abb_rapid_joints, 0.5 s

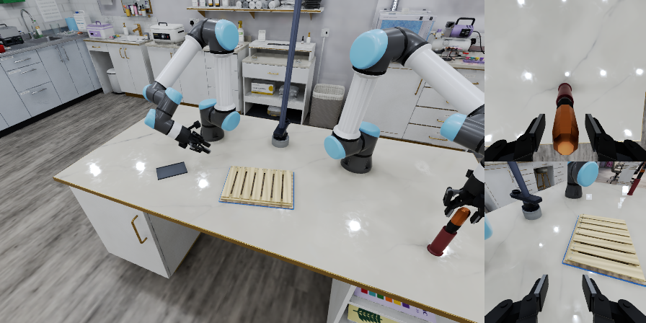R joints -21 -1 126 81 61 27, 373 -271 143, -39 68 -62, 87 50 0, 50. L joints -48 5 108 112 91 -51, 487 706 193, -2 0 -100, 4 100 0, 58. Camera 1223 292 805, -73 -32 -60, -39 92 -3
T_ROB_R: MoveAbsJ [-21.1,-1.2,126.2,80.8,60.6,26.6], vmax, fine, tool0;
T_ROB_R: g_MoveTo 50.0;
T_ROB_L: MoveAbsJ [-48.4,5.2,107.7,112.3,91.4,-50.5], vmax, fine, tool0;
T_ROB_L: g_MoveTo 58.0;

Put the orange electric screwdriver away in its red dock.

T_ROB_L: MoveAbsJ [-48.2,3.7,104.5,107.7,91.3,-50.4], vmax, fine, tool0;
